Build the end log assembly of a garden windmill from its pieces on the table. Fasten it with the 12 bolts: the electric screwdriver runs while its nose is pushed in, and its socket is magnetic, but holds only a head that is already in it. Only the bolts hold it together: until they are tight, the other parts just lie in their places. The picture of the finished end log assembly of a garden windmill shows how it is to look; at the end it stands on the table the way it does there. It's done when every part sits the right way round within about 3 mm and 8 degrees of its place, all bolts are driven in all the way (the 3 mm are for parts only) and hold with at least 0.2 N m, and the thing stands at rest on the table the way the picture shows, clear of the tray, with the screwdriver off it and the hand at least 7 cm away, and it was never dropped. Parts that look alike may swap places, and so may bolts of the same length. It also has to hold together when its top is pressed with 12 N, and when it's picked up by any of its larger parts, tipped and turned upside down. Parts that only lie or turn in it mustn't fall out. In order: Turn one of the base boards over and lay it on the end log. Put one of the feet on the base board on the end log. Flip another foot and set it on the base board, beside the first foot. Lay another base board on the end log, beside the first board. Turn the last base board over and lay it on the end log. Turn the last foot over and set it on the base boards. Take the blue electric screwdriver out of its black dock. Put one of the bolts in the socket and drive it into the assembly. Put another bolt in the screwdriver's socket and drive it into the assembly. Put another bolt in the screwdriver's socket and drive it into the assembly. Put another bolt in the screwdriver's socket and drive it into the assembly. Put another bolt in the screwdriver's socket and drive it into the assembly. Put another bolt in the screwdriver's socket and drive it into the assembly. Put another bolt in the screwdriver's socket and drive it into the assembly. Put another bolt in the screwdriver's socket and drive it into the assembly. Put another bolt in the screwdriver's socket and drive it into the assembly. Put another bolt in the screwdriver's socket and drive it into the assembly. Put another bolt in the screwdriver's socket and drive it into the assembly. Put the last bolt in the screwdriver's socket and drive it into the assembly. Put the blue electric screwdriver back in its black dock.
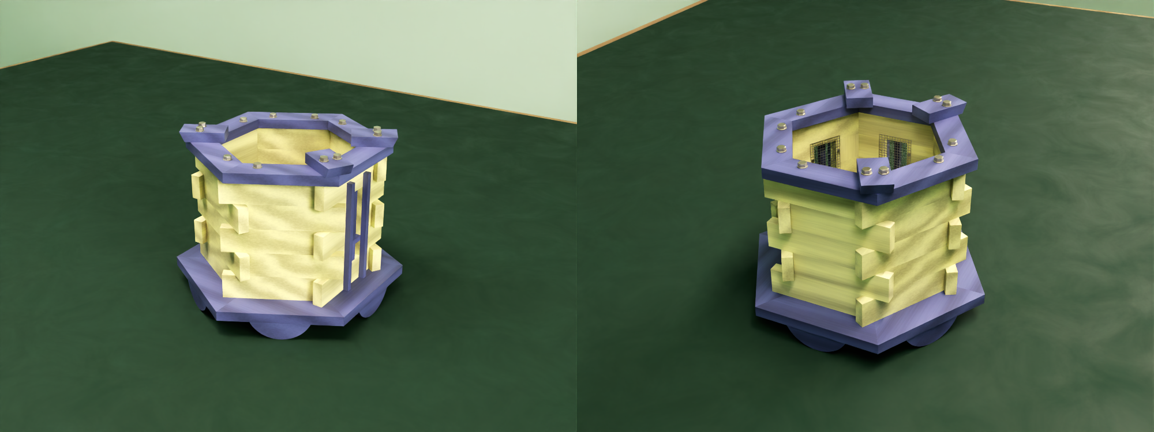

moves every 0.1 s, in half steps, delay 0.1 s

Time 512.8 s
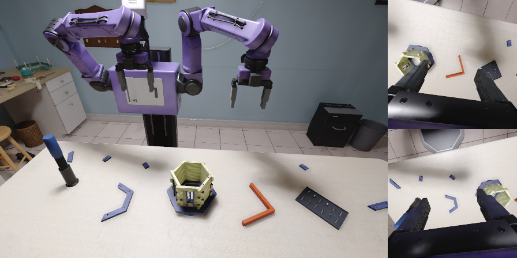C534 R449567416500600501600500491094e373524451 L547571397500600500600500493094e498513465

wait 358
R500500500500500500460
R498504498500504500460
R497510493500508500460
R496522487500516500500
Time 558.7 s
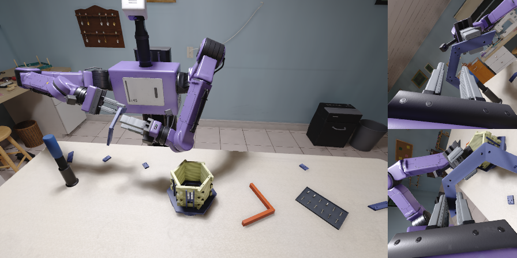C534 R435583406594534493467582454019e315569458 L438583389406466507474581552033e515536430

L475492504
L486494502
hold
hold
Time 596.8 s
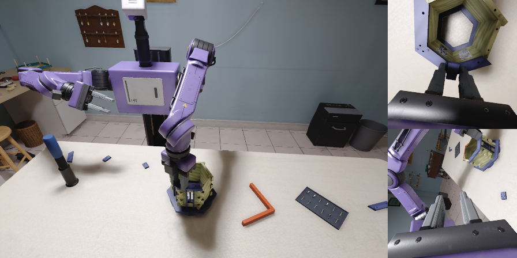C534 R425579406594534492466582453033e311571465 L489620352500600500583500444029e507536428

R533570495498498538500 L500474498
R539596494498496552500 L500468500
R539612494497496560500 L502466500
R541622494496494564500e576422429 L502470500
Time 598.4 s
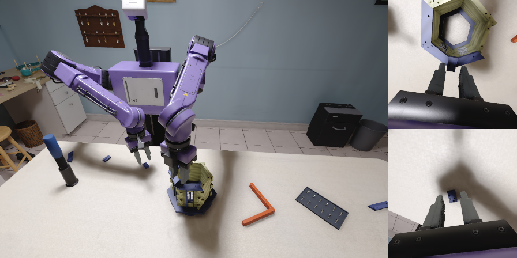C534 R447643401506600499418504442033e376548429 L490612352500600500583500444029e507534430

hold
hold
hold
hold
hold
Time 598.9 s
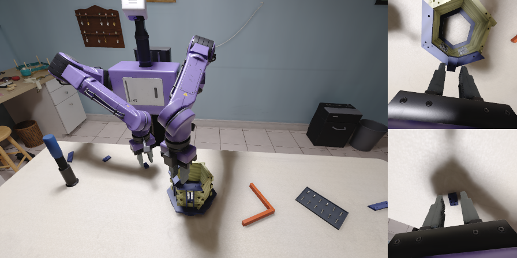C534 R448646401501600499419500442033e380549428 L490612352500600500583500444029e507534430

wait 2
R500502500
R500510502
R500522502
R500534502e511512496
R500540502
R500536502
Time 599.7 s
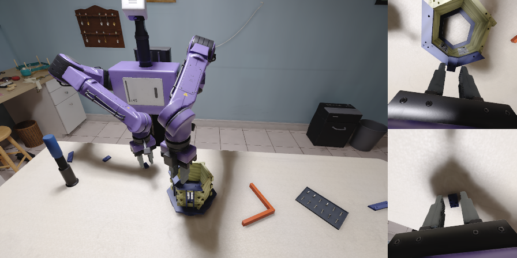C534 R448649402501600499419500442033e381551427 L490612352500600500583500444029e507534430

R500528502
R500516502
hold
hold
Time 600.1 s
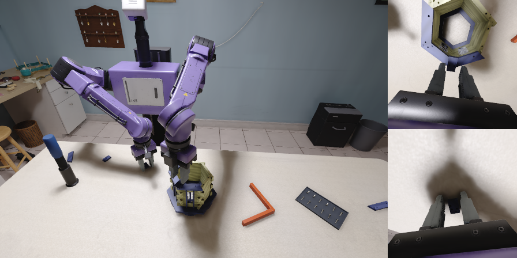C534 R448654402501600499419500442033e382553427 L490611352500600500583500444029e507534430

hold
R498500500500500500467
hold
hold
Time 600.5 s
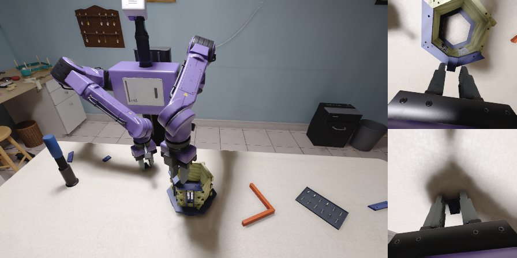C534 R448654402501600499419500442019e382553427 L490612352500600500583500444029e507534430

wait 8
L500500502500500502504
R500494500 L497498506499496508500
R502486500500502498500 L494498513502494516500
R504472499499506492500 L486496528504486529500
